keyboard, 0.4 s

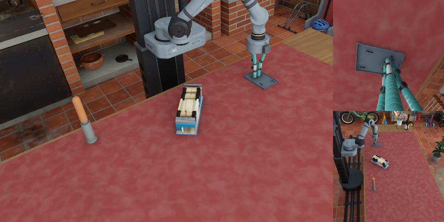R 341 884 1315, 0 100 -1, -100 0 5, 11. Base. Camera 906, -8 63 77, 99 13 0

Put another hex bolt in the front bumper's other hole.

> f6
